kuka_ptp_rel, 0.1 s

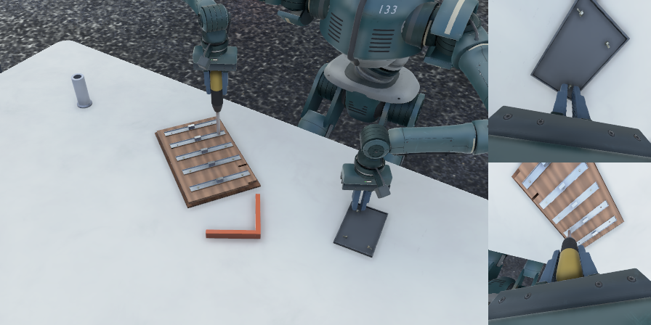R joints 94 68 -87 121 -85 95 22, 379 -284 938, -1 0 -100, 50 -86 0, 33. L joints 74 45 -92 108 -105 82 94, 423 177 786, 1 0 -100, 50 -86 0, 10. Torso joints 332. Base. Camera 1266 364 1692, -62 -39 -68, -54 84 1

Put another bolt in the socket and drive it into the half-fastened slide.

R: GRIP(0.3)
L: PTP_REL {A1 -0.16, A2 -0.05, A3 -0.07, A4 -0.20, A5 -0.14, A6 -0.18, A7 -0.11}
